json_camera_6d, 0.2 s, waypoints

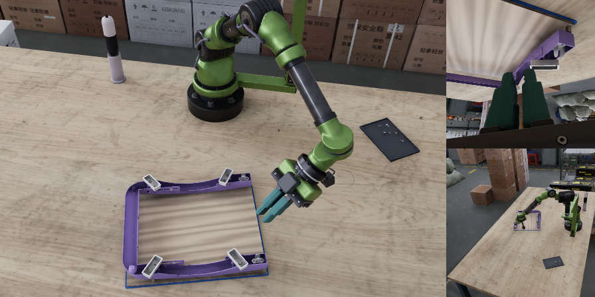R 92 140 1053, -63 70 33, 55 70 -44, 11. Camera 961, 0 -70 -71
{"arm": {"position": [0.092, 0.140, 1.053], "rotation": [0.543, 0.096, 0.834, 0.555, 0.705, -0.442], "gripper": 0.011}}

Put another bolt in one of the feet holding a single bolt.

{"arm": {"position": [0.124, 0.114, 1.078], "rotation": [0.587, 0.063, 0.807, 0.547, 0.705, -0.452], "gripper": 0.011}}
